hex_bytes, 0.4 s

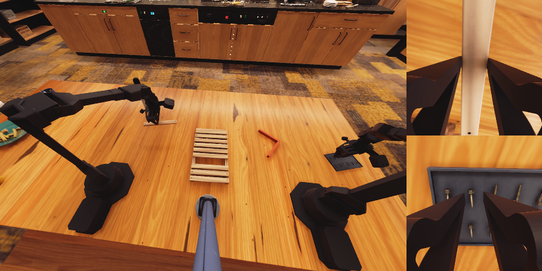R 700 632 327, 0 100 1, 97 0 24, 17. L -253 560 500, 0 100 0, -11 0 99, 22. Camera 659, 0 81 59, 100 0 0

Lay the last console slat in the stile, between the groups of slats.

800800800800800800BDD3C365477A8058018A3B23
